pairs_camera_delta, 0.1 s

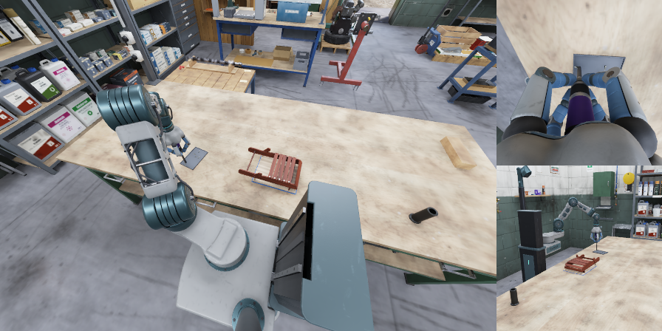R -359 -76 866, 0 57 82, 93 -30 21, 20, tips 0 -20 155, 20 0 155, 0 19 155, -20 0 154. Base. Head -75 54. Camera 774, 0 -59 -81

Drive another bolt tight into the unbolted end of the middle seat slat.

position x=-2 y=+1 z=-3 rotation rx=-0.3 ry=-0.1 rz=+0.0 grip=-15 thumb thumb_x=+0 thumb_y=+26 thumb_z=-16 index index_x=-37 index_y=-11 index_z=-28 middle middle_x=+0 middle_y=-28 middle_z=-18 ring ring_x=+36 ring_y=-10 ring_z=-27 | base forward=+0 left=+0 turn_left=+0.0
